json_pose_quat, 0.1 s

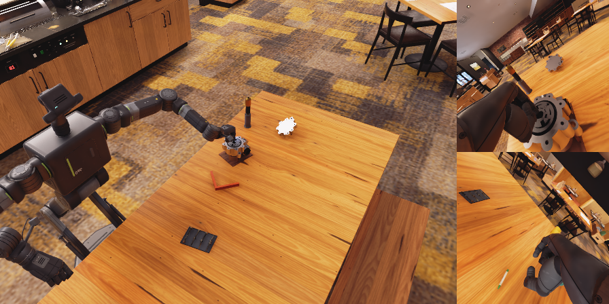R 429 -403 303, 0 0 -100, 94 34 0, 11, tips 17 29 106, 17 65 108, 6 44 74, -10 40 66, -21 39 60. L 438 674 134, 9 32 -94, 1 -95 -32, 0, tips 21 -44 81, 17 -47 124, 6 -43 74, -10 -40 66, -22 -39 59. Base. Camera 1228 -563 1383, -41 61 -67, 84 54 -2
{"right": {"position": [0.429, -0.403, 0.303], "rotation": [0.001, 0.577, 0.817, -0.001], "gripper": 0.011, "thumb": [0.017, 0.029, 0.106], "index": [0.017, 0.065, 0.108], "middle": [0.006, 0.044, 0.074], "ring": [-0.010, 0.040, 0.066], "little": [-0.021, 0.039, 0.060]}, "left": {"position": [0.438, 0.674, 0.134], "rotation": [0.163, -0.985, 0.004, -0.046], "gripper": 0.000, "thumb": [0.021, -0.044, 0.081], "index": [0.017, -0.047, 0.124], "middle": [0.006, -0.043, 0.074], "ring": [-0.010, -0.040, 0.066], "little": [-0.022, -0.039, 0.059]}, "base": [0.000, 0.000, 0.000]}

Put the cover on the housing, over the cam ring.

{"right": {"rotation": [0.000, 0.576, 0.817, -0.001], "little": [-0.021, 0.039, 0.059]}, "left": {"position": [0.438, 0.675, 0.147], "thumb": [0.021, -0.044, 0.080], "index": [0.017, -0.047, 0.125], "ring": [-0.010, -0.040, 0.065]}}
